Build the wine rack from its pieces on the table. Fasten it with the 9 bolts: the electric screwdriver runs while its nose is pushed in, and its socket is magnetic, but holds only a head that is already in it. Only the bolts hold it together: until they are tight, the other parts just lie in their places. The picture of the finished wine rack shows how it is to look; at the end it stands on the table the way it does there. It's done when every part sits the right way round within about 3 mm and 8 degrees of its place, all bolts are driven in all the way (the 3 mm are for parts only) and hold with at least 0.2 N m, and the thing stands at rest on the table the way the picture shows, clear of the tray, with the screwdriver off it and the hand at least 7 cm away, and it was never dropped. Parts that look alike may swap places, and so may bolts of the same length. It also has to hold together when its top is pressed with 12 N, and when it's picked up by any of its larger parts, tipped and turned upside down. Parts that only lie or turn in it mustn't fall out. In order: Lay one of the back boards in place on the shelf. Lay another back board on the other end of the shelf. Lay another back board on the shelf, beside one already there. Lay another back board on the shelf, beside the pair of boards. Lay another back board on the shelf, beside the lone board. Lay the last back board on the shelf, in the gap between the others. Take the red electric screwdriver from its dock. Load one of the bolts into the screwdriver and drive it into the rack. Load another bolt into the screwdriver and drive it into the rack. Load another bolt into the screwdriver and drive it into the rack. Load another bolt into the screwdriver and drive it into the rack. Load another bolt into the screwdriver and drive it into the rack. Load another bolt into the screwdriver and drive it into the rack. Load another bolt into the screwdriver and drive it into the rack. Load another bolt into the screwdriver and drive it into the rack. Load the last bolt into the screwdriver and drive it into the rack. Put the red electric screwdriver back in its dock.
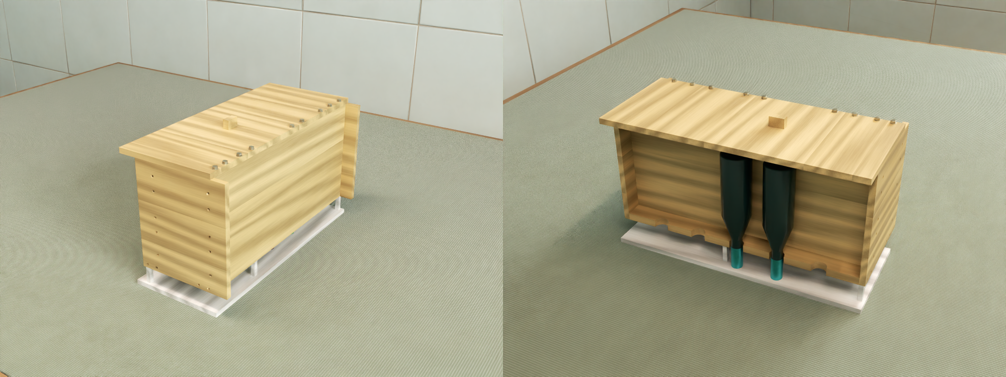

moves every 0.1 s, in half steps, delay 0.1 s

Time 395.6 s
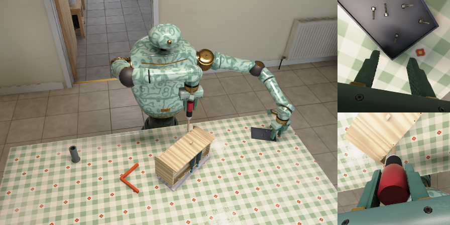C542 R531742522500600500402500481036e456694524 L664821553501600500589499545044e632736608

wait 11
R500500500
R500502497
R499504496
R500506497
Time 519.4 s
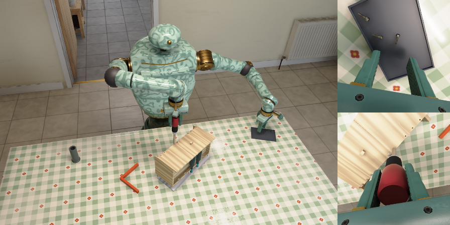C542 R512748501501600498402500481036e440692521 L647821564499600499430498429044e625754635

hold
hold
hold
R499510501
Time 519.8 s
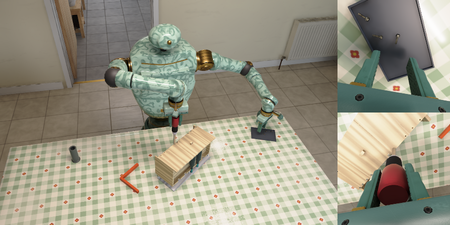C542 R512748501501600498402500481036e440693521 L647821564499600499430498429044e625754635

hold
hold
hold
hold
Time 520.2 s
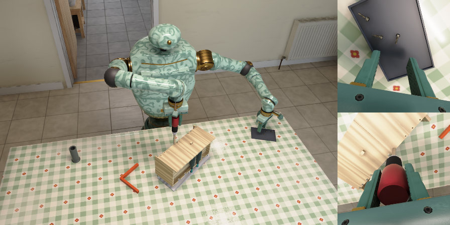C542 R512748501501600498402500481036e440693521 L647821564499600499430498429044e625754635

R500508500
hold
R500510500
hold
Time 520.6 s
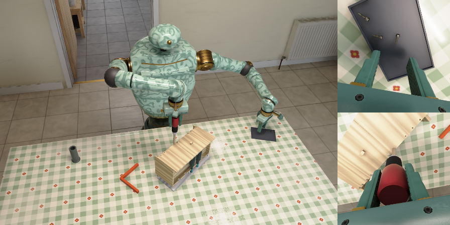C542 R512748501501600498402500481036e440693521 L647821564499600499430498429044e625754635

hold
hold
hold
hold
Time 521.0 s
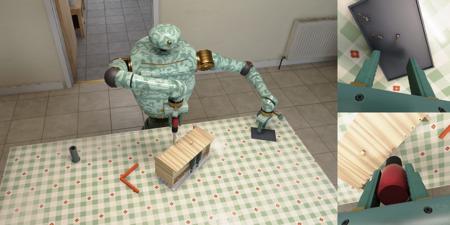C542 R512749501501600498402500481036e440693521 L647821564499600499430498429044e625754635

hold
hold
hold
hold
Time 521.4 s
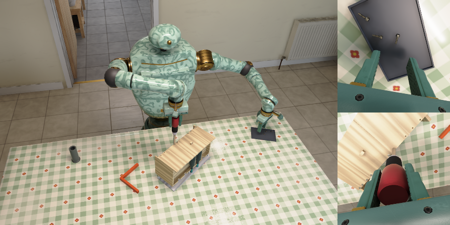C542 R512749501501600498402500481036e440693521 L647821564499600499430498429044e625754635

R499510499
hold
hold
hold
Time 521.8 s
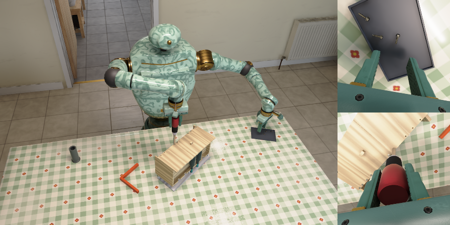C542 R512749501501600498402500481036e440693521 L647821564499600499430498429044e625754635

hold
hold
hold
hold
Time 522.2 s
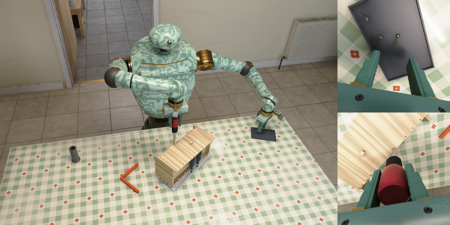C542 R512749501501600498402500481036e440693521 L647821564499600499430498429044e625754635

hold
hold
R500510500
hold
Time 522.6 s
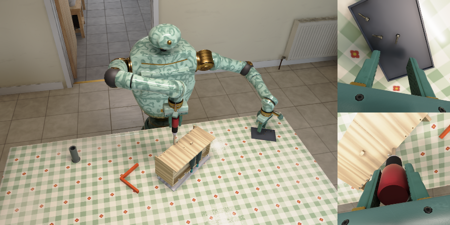C542 R512749501501600498402500481036e440693521 L647821564499600499430498429044e625754635

hold
hold
hold
hold
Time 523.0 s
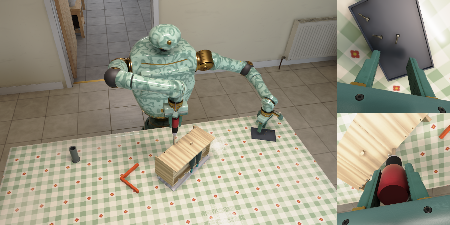C542 R512749501501600498402500480036e440693521 L647821564499600499430498429044e625754635

hold
hold
hold
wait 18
L503502497500500500481
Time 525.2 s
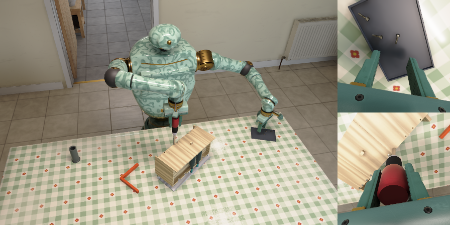C542 R512749501501600498402500481036e440693521 L647821564499600499430498429044e625754635

L510510491
L515516487500500500477
L516518485
L512516489
